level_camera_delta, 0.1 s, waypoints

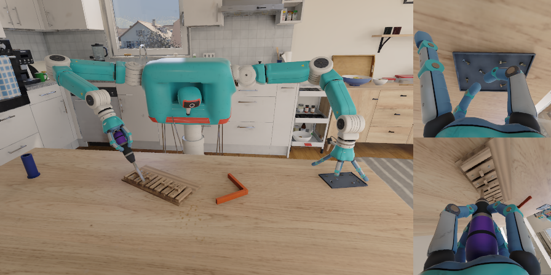R -330 379 794, 45 84 -30, 84 -51 -16, 29, tips 0 -21 123, 21 0 122, 0 21 122, -21 0 122. L 522 503 771, 0 100 0, 63 0 78, 12, tips 0 13 111, 94 0 111, 0 -13 111, -95 0 110. Base. Camera 535, -1 40 92, 100 2 0

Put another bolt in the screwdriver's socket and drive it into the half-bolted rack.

R502500499500500501486t501523488i470498481m503469480r530498482 L500521500500499500500t500500500i502500498m500500500r498500498 B500500500
